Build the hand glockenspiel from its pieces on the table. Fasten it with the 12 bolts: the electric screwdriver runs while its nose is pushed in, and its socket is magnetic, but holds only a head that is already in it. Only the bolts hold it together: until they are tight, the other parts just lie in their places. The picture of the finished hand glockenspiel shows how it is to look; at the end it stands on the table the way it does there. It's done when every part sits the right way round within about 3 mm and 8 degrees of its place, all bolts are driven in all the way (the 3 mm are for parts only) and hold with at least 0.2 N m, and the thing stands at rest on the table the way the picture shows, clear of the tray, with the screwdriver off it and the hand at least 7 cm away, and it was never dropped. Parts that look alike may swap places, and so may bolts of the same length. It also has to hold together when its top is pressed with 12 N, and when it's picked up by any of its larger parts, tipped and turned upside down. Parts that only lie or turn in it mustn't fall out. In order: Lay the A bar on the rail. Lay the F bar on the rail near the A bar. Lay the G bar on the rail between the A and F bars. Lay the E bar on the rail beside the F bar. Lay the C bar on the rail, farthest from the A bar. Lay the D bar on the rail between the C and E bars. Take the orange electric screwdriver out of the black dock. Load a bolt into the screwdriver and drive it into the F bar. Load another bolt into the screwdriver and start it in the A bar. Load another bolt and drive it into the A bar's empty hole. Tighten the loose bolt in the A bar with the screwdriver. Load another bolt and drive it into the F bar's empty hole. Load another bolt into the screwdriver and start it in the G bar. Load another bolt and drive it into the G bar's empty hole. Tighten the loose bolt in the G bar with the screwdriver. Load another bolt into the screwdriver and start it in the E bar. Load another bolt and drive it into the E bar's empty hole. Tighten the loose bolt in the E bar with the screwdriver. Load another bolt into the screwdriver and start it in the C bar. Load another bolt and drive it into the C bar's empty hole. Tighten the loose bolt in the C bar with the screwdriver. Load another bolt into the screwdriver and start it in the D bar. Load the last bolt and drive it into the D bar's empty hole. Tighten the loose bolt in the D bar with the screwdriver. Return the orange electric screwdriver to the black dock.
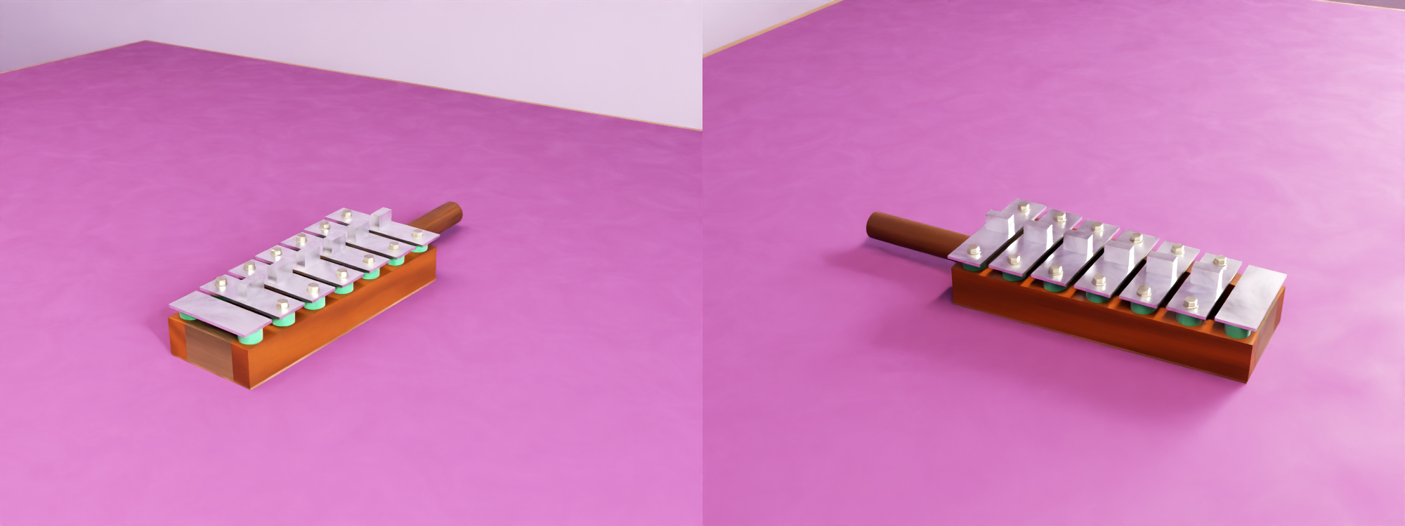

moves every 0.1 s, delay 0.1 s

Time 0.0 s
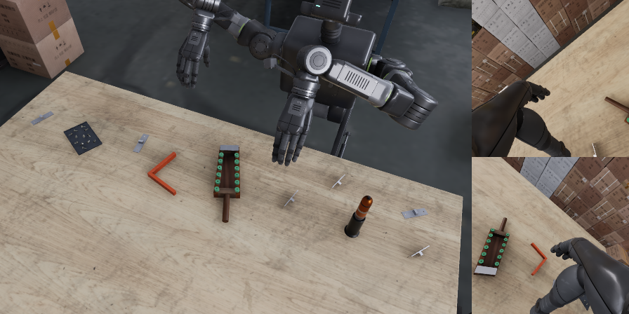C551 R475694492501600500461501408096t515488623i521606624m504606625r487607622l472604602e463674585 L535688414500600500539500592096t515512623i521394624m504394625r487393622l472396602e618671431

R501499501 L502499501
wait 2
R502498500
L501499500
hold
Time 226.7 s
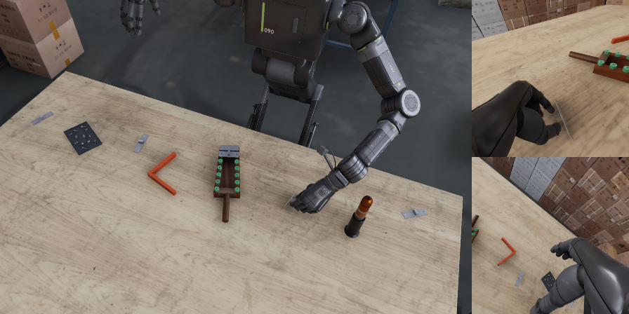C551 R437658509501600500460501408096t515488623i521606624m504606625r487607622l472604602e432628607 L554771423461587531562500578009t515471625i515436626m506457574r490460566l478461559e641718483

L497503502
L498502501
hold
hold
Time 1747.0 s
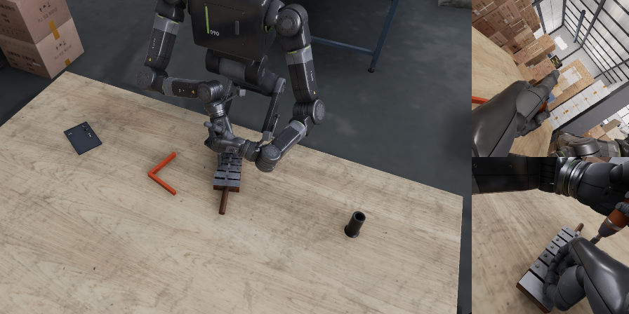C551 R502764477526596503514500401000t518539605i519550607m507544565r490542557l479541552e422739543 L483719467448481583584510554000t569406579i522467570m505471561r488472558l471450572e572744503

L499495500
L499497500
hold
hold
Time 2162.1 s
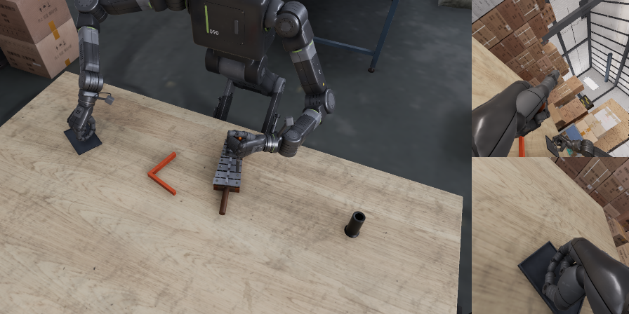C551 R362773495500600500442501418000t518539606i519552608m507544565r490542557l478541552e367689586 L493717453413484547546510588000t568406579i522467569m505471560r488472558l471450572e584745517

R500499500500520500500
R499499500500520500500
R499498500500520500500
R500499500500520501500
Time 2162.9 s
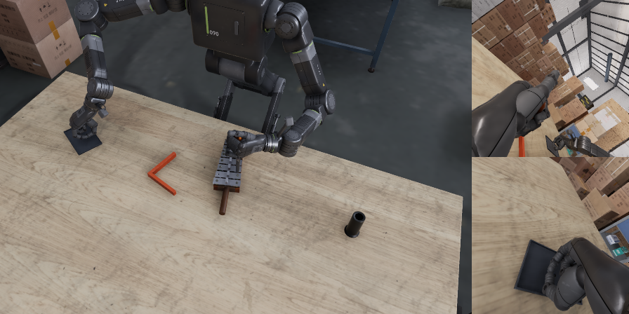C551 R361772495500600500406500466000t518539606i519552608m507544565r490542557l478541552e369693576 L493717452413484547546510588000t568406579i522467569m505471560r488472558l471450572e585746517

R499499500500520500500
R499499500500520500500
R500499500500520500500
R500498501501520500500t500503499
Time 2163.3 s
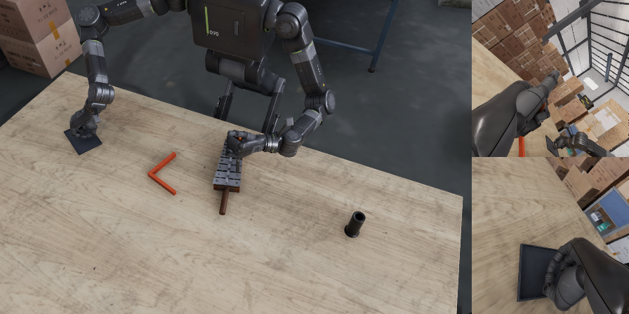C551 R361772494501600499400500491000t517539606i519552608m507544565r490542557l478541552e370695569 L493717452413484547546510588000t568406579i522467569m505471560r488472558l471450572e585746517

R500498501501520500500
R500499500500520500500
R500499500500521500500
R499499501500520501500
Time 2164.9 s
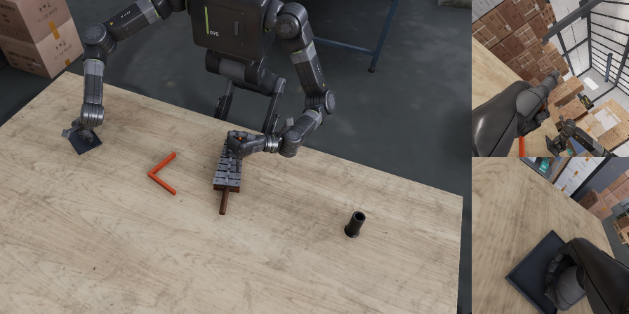C551 R359776494500600500422500563000t517538606i519552608m507544565r490542557l478541552e379703552 L493717452413484547546510588000t568406579i522467569m505471560r488472558l471450572e585746517

Rt500499500i500501500
Rt500498500i500502500
Rt500497500i500503500
Rt500496500i500504500
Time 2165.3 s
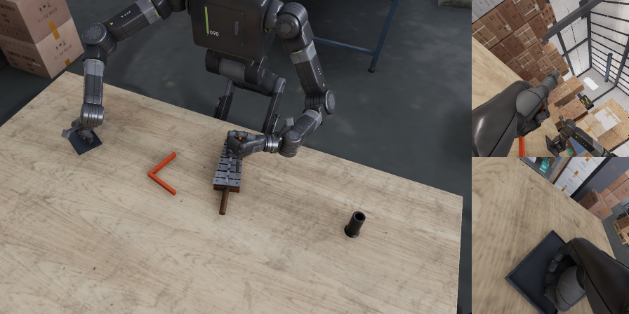C551 R359776494500600500422500563000t517537606i519554608m507544565r490542557l478541552e379703552 L493717452413484547546510588000t568406579i522467569m505471560r488472558l471450572e585746517

Rt500495501i499509500m500499504r500499502l500499502
Rt500497500i499509500m500500506r500499504l501498503
Ri499506500m500499507l501497503
Ri499501500m500500505l501498503
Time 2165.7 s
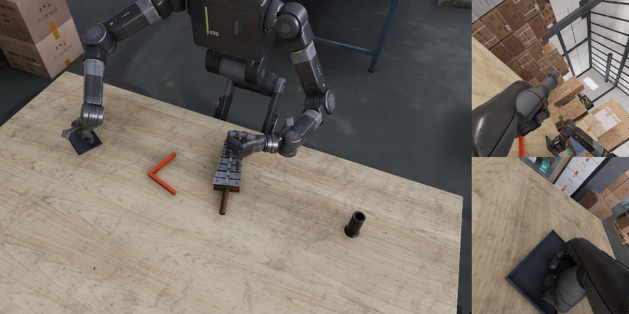C551 R359777494500600500422500563006t517533606i518563608m507544570r490541561l479539555e379703552 L493717452413484547546510588000t568406579i522467569m505471560r488472558l471450572e585746517

R501497501i500499500m500500503r500500502l500500502
R501495501m500500502r500500502l500500502
R500492500r500500502
R500488501r500500502l500500502
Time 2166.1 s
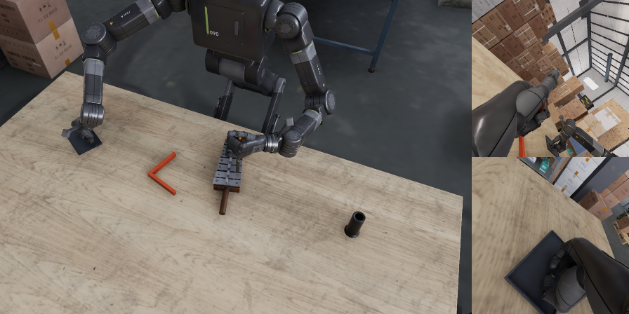C551 R359775494500600500422500563005t517533606i518562608m507543574r490541563l479538558e379702553 L493717452413484547546510588000t568406579i522467569m505471560r488472558l471450572e585746517

R500487501r500500502
R501489502r500500502
R501493501l500501501
Rr500499501
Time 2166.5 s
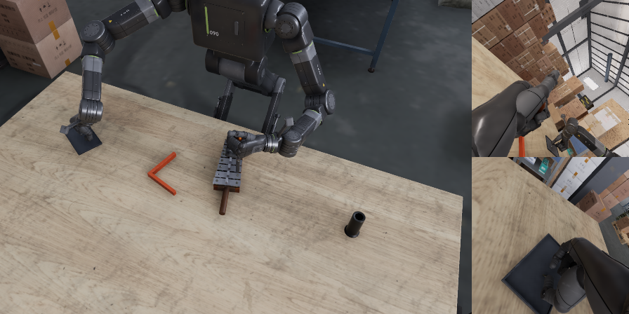C551 R359771495500600500422500563005t517533606i518562608m507543574r490541565l478539559e378700553 L493717452413484547546510588000t568406579i522467569m505471560r488472558l471450572e585746517

hold
hold
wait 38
R501495501
R500490501t500501500i500499500
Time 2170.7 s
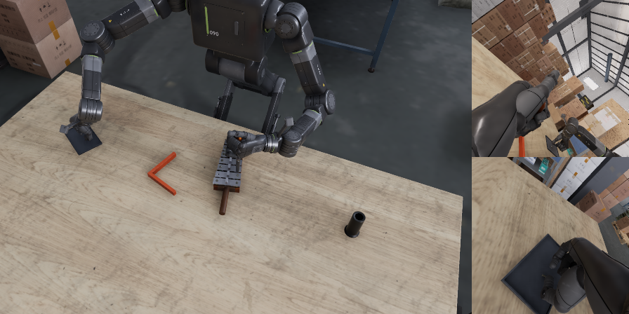C551 R359771495500600500422500563005t517533606i518562608m507543574r490540566l478539560e378700553 L493717452413484547546510588000t568406579i522467569m505471560r488472558l471450572e585746517

R500479501
R500467501t500504499i500497499m500500498r500500498l501500498
R500455500i500497499m500500497r500500497l501500497
R500448499i500497499m500500497r500500497e492469502
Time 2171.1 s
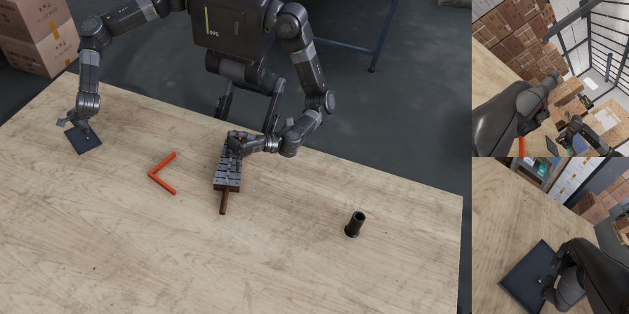C551 R359759495499600500422500563001t518536605i518560607m507543572r490540564l479539558e375695555 L493717452413484547546510588000t568406579i522467569m505471560r488472558l471450572e585746517

R500445499500500499500m500500497r500500497l500500497e493460500
R501444499t500501499i500498499m500500497r500500497e494455499
R501449501t500498501i500501501m500500503r500500502l500500502e497458499
R502456501m500500505r500501504l500500504e499464499
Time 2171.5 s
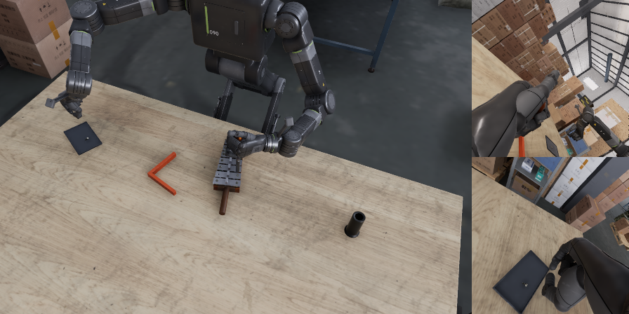C551 R359735494500600500422500563000t518536605i518559607m507543571r490540563l479539557e373678555 L493717452413484547546510588000t568406579i522467569m505471560r488472558l471450572e584746517

R501467500e501473499
R501480501r500500502
R500489501
hold
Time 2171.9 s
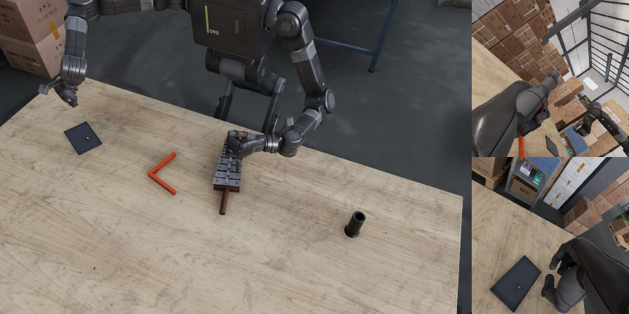C551 R359728494500600500422500563002t517535606i518560608m507543574r490540566l479539559e373671555 L493717452413484547546510588000t568406579i522467569m505471560r488472558l471450572e584745517

hold
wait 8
R502500501500500499500
R504503500499500497500e500498500
R507507500498501495500
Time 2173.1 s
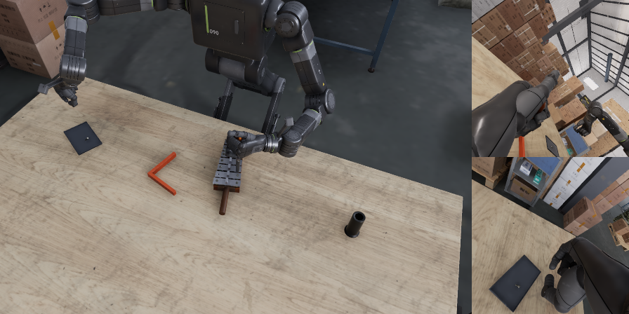C551 R360729494502600500422502563002t517535606i518560608m507543574r490540566l479539559e373671555 L493717452413484547546510588000t568406579i522467569m505471560r488472558l471450572e584745517

R509510499497501493500
R513514498496501490500
R516516497495502487500
R519518497494503484500
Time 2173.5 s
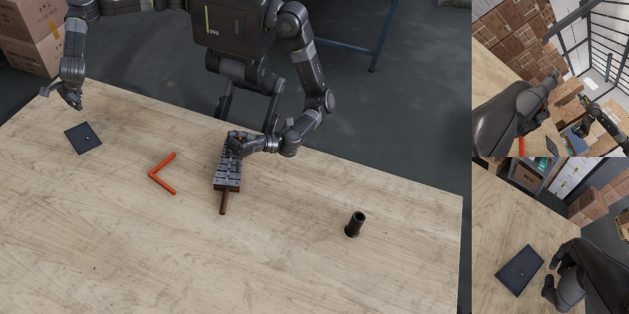C551 R365734492515599494425515564002t517535606i518560608m507543574r490540566l479539559e372673556 L493717452413484547546510588000t568406579i522467569m505471560r488472558l471450572e584745517

R522519496493503482500e497508506
R526519495492505480500
R529518493490506478500
R531516491489508476500
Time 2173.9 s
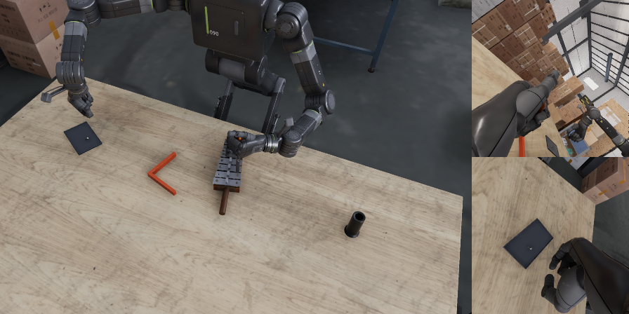C551 R376742489540590482437542565002t517535606i518560608m507543574r490540566l479539559e371678559 L493717452413484547546510588000t568406579i522467569m505471560r488472558l471450572e585746517

R532513489488510474500e497513510
R532508486488513473500
R530502483487515472500
R527497481486518471500
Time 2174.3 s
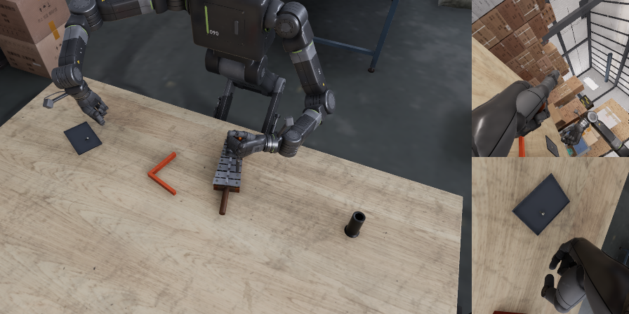C551 R390746483564565460469570564002t517535606i518560608m507543574r490540566l479539559e370684563 L493717452413484547546510588000t568406579i522467569m505471560r488472558l471450572e584745517

R522491479486521470500e497515517
R513486477486525470500
R503481476486528469500
R491477475487531469500
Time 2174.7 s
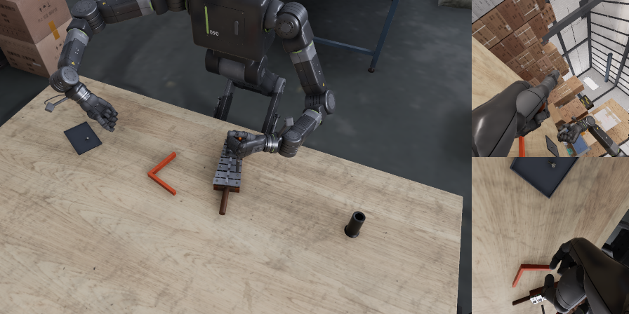C551 R396740472564526428522584550002t517535606i518560608m507543574r490540566l479539559e369690570 L493717452413484547546510588000t568406579i522467569m505471560r488472558l471450572e585746517

R478476476488533469500e499512520
R464476479490536469500
R450479484491538470500
R438483491493541470500
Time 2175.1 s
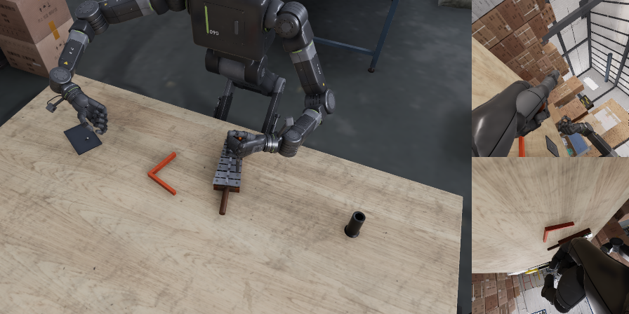C551 R382729462525494403572568514002t517535606i518560608m507543574r490540566l479539559e369695578 L493717452413484547546510588000t568406579i522467569m505471560r488472558l471450572e584745517

R430487497495542469500e500509524
R426489502497543467500
R431488502497542462500
R448484496495539454500
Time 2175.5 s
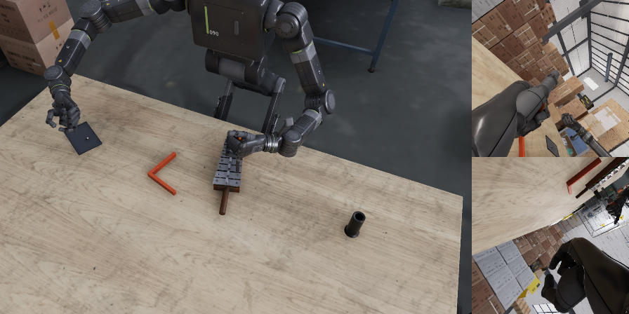C551 R350724461463492407589527462002t517535606i518560608m507543574r490540566l479539559e369699586 L493717453413484547546510588000t568406579i522467569m505471560r488472558l471450572e585746517

R469482490494533447500
R485483489493527443500
R491490493494523440500
R495503498498520439500
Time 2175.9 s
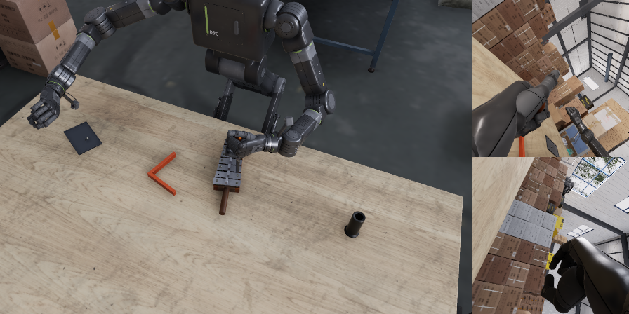C551 R340720458436529429560461430002t517535606i518560608m507543574r490540566l479539559e373707585 L493717452413484547546510588000t568406579i522467569m505471560r488472558l471450572e585746517

R500514500503516443500
R508520500507511450500e504506492
R515521501509508455500
R522520502511505457500
